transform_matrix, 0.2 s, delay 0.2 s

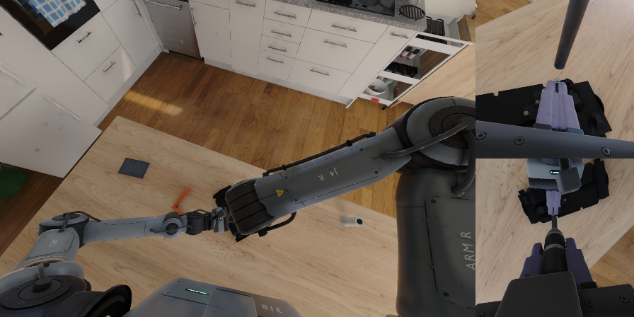R 248 -7 271, 0 0 -100, 85 52 1, 30. L 241 7 87, 27 -80 -53, -95 -31 0, 2. Base. Head 10 68. Camera 216 10 855, 37 7 -93, 18 -98 0
right matrix: -0.520 0.854 0.003 0.248 0.854 0.520 0.004 -0.007 0.002 0.005 -1.000 0.271; gripper: 0.030
left matrix: 0.168 -0.950 0.265 0.241 -0.504 -0.314 -0.805 0.007 0.847 0.001 -0.531 0.087; gripper: 0.002
base: 0.000 0.000 0.000
head: 0.176 1.185

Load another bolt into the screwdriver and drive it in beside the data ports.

right matrix: -0.519 0.854 0.003 0.248 0.854 0.519 0.004 -0.007 0.002 0.005 -1.000 0.271; gripper: 0.001
left matrix: 0.165 -0.947 0.277 0.244 -0.503 -0.322 -0.802 0.009 0.848 -0.007 -0.530 0.116; gripper: 0.003
head: 0.179 1.186
